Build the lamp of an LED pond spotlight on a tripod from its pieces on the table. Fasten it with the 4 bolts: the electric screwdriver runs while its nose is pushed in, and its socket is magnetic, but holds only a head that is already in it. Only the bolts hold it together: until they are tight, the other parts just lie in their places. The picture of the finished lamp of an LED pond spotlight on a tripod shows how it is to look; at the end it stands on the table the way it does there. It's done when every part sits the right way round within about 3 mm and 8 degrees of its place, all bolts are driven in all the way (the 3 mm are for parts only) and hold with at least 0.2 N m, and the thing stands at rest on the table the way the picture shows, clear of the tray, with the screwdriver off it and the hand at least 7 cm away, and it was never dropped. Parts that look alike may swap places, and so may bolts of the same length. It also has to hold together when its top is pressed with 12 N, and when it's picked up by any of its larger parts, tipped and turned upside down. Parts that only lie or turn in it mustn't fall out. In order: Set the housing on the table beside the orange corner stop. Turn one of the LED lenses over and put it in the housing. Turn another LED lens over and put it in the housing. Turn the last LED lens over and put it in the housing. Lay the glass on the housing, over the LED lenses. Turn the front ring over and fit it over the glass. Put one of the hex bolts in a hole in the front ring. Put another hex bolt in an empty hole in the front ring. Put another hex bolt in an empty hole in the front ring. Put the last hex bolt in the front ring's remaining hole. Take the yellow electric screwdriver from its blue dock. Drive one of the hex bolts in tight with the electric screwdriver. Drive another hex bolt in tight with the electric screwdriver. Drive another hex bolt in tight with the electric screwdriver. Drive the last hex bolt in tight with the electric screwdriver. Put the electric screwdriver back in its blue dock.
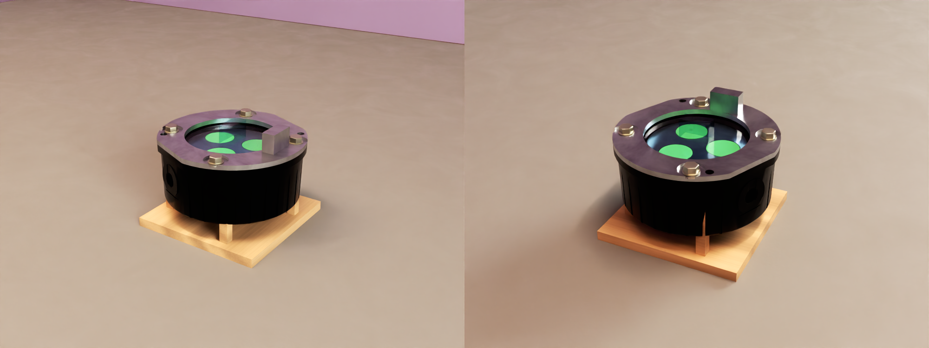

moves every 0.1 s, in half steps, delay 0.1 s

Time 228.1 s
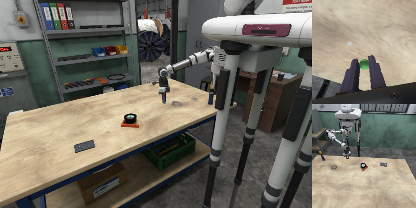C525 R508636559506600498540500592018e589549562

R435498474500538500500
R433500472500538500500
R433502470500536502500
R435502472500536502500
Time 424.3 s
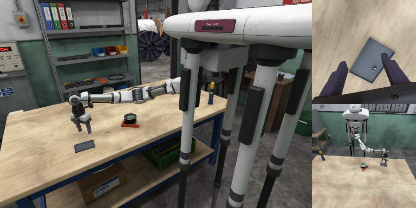C525 R387647478502600505591500460062e471600502

R499514470488536506500
R501516468490536508504
R501520468490536508500
R505526472490534508500
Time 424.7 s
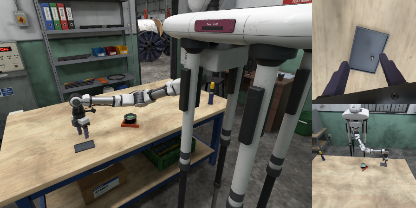C525 R387650472498600498579500439056e473604501

R505532476492528508500
R503534482494520506500
R500528490498510504500
R500516498500504500500
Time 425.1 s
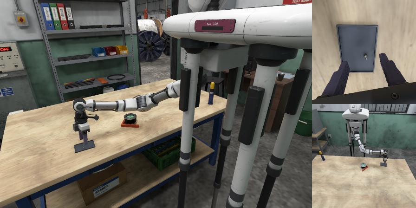C525 R387657466491599492564500423056e477612500

R498506500
hold
hold
hold
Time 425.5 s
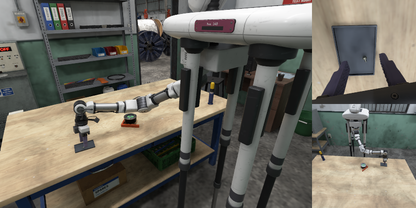C525 R387658466492599493563500422056e477612500

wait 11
R500500500500500500495
R500502500
R500504500500500500478
R502510500
R502514500500498500469
R502516500
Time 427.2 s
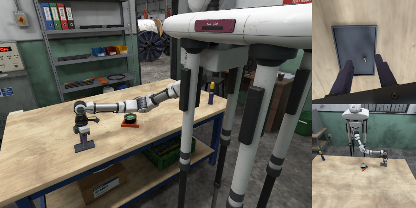C525 R387660466492599493563500423027e477613500

R502518500
R500520500
R500518500
R500512498
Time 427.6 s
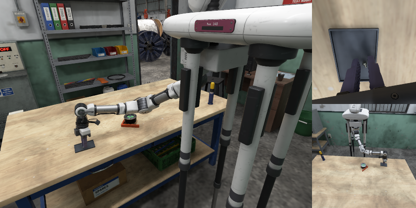C525 R387663466492599493564500423015e478614499

R500506500
R500502500
hold
R500500500500500500485
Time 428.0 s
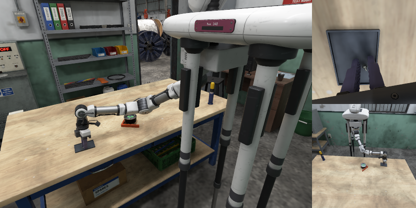C525 R387665466492599493564500423015e478614499

hold
hold
hold
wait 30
R500496500
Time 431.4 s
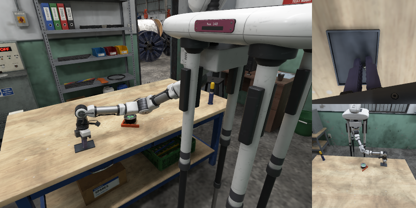C525 R387665466492599493564500423009e478614499

R500488500
R500470502500498500500
R500450504500496500500
R498432516500488500500
